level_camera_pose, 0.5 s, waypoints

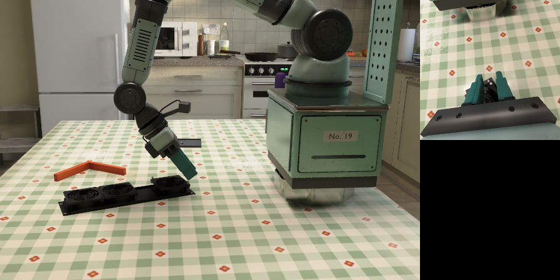R -46 340 1004, 60 80 5, 14 -4 -99, 29. Camera 400, 0 25 97, 100 -1 0
R489585501560580505514496401029

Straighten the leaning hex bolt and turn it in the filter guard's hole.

R488585501523597503572485432024
